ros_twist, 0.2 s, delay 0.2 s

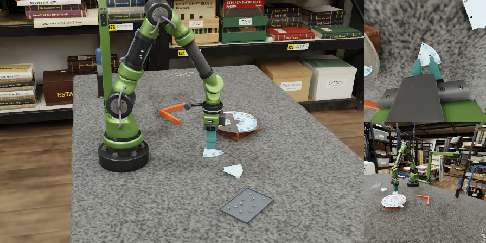R 306 -2 794, 0 0 -100, -36 -93 0, 23. Camera -90 -1337 1534, 19 88 -43, 98 -21 1

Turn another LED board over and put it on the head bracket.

twist: {linear: {x: -0.006, y: 0.027, z: -0.013}, angular: {x: 0.00, y: 0.00, z: 0.97}}
gripper: {position: 0.023}
